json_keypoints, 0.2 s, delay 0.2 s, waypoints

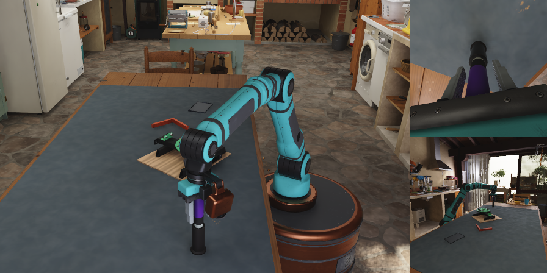R 458 799 127, -1 1 -100, -77 -64 -1, 50. Base. Camera 379 1782 846, 6 -90 -43, -100 -7 1
{"arm": {"points": [458.1, 796.9, 247.3, 484.5, 821.3, 127.5, 430.5, 776.0, 127.1]}, "base": [0.0, 0.0, 0.000]}

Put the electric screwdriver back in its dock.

{"arm": {"points": [459.8, 797.3, 306.1, 486.2, 821.8, 186.3, 432.2, 776.5, 185.9]}, "base": [0.2, -0.3, 0.000]}
